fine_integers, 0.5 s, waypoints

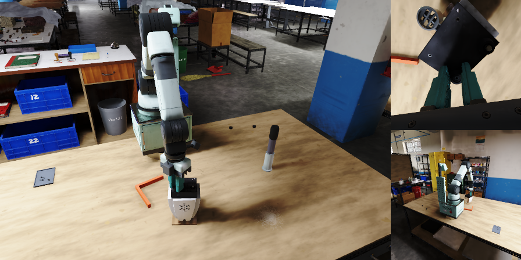R 461 -77 169, 0 0 -100, 87 50 0, 20. Camera 1102 -277 797, -79 33 -52, 38 93 1
46092,-7739,16946,15740,27178,-2,2038

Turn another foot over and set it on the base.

46133,-7737,16748,15732,27173,12,3439
